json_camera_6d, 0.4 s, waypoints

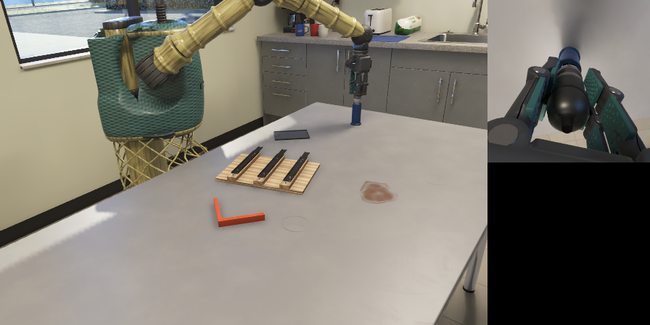R 500 -316 1699, 4 92 39, -31 -36 88, 33. Base. Camera 1374, -6 -91 -42
{"arm": {"position": [0.500, -0.316, 1.699], "rotation": [-0.948, 0.161, -0.273, -0.314, -0.356, 0.880], "gripper": 0.033}, "base": [0.000, 0.000, 0.000]}

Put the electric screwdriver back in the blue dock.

{"arm": {"position": [0.500, -0.313, 1.700], "rotation": [-0.948, 0.162, -0.273, -0.314, -0.357, 0.880], "gripper": 0.023}, "base": [0.000, 0.000, 0.000]}
